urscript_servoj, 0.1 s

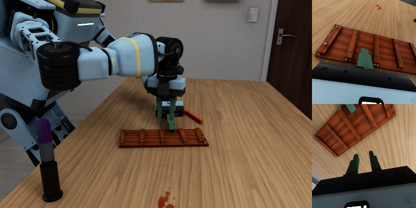R joints 93 50 -68 98 77 -96 -35, 519 -296 127, 0 0 -100, 98 -19 0, 30. L joints 73 5 -71 67 -96 32 -45, 532 -166 23, 17 -85 -50, -98 -19 -1, 0. Torso joints 420. Base. Camera 581 -1079 431, -11 94 -32, 99 12 1
servoj([1.6156, 0.8726, -1.1947, 1.7031, 1.3372, -1.6726, -0.6077]) # right
rq_move(187) # right
servoj([1.2730, 0.0903, -1.2408, 1.1712, -1.6792, 0.5631, -0.7820]) # left
rq_move(255) # left
set_torso([0.420])
set_base([0.000, 0.000, 0.0000])

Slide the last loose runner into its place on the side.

servoj([1.6335, 0.7180, -1.2233, 1.5398, 1.2883, -1.6526, -0.7145]) # right
servoj([1.2723, 0.0813, -1.2535, 1.1406, -1.6858, 0.5758, -0.7822]) # left
